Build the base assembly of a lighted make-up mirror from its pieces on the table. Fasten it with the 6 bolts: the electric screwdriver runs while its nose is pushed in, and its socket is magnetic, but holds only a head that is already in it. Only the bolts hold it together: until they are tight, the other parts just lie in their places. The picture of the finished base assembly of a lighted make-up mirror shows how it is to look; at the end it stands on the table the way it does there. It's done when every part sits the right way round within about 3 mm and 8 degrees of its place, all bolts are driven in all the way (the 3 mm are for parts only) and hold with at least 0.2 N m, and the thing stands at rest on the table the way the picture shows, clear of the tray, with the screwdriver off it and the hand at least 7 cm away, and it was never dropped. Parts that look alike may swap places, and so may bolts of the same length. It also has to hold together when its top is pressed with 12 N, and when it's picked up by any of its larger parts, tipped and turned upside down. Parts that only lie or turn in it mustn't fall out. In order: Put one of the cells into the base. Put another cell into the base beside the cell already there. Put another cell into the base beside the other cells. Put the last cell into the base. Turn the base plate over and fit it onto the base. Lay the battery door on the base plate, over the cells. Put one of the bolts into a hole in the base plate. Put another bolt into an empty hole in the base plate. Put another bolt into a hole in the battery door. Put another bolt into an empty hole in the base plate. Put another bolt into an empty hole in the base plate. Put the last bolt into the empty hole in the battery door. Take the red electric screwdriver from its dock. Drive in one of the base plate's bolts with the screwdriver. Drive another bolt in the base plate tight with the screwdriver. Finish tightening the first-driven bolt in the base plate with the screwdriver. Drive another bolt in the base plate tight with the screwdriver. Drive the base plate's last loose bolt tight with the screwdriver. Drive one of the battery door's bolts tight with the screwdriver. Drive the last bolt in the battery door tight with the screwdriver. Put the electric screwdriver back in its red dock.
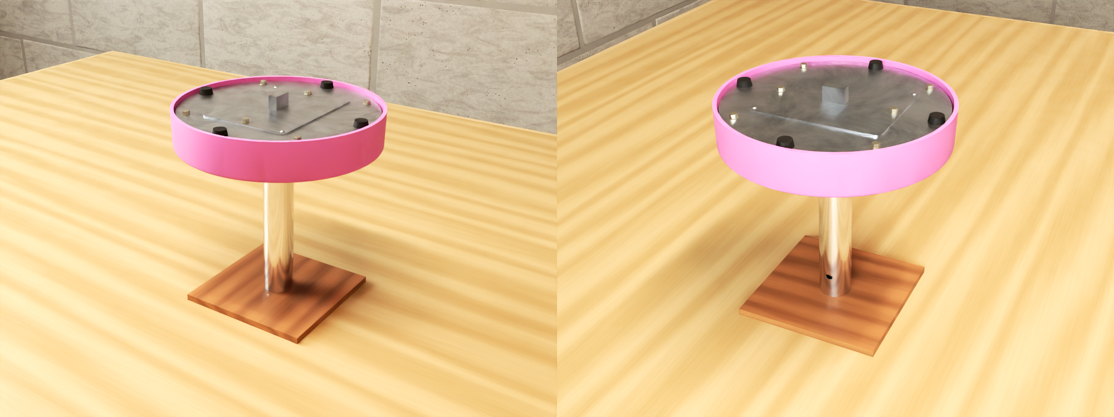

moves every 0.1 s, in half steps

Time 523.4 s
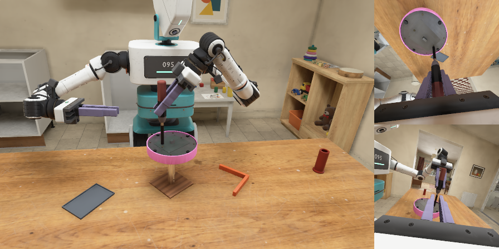C526 R446587447600500501501490400015e353601515 L477584443439578490516500401027e559581489

L501508498
L502506501
L502506501
L500504500
L500502500
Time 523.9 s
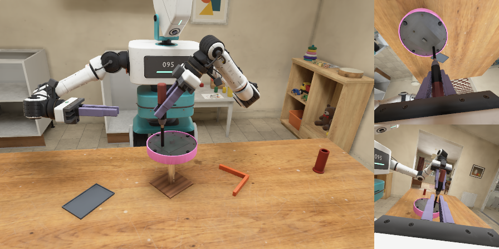C526 R446587447600500501501490400015e353601515 L477586443439579490516500401027e560582489

L499502502
L498502503
L496502502
L495502504
L496502502
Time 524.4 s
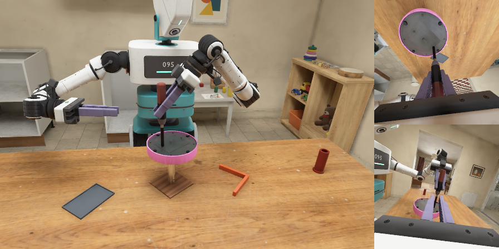C526 R446587447600500501501490400015e353601515 L477586443440579489516499401027e560582489

hold
hold
L499502502
hold
hold
hold
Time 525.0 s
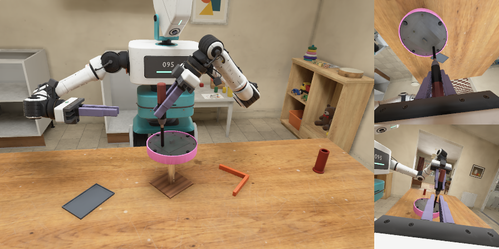C526 R446587447600500501501490400015e353601515 L477586443439579489516499401027e560582489

L496504502
L495506504
L495508504
L496508502
hold
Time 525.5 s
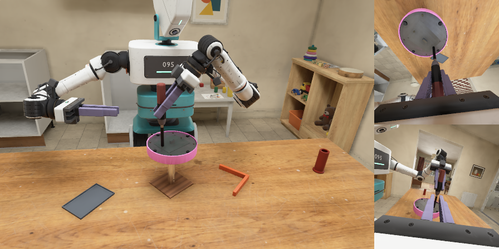C526 R447587447600500501501490400015e353601515 L477586444440579488516498401027e560582489

L496508502
L496508502
hold
L496508502
hold
hold
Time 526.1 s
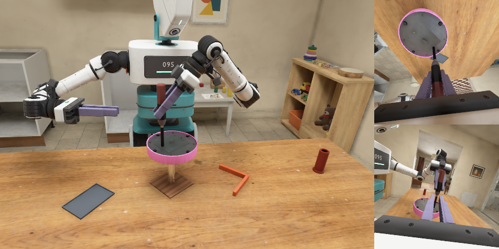C526 R447587447600500501501490400015e353601515 L477587444440579488516498401027e560583489

L496508502
hold
hold
hold
hold
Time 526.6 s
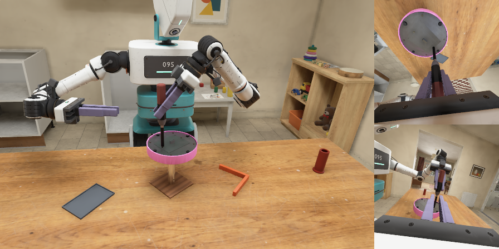C526 R447587447600500501501490400015e353601515 L477587444440579488516498401027e560583489

hold
hold
L496506502
hold
hold
L496508502
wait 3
L496504502e487514499
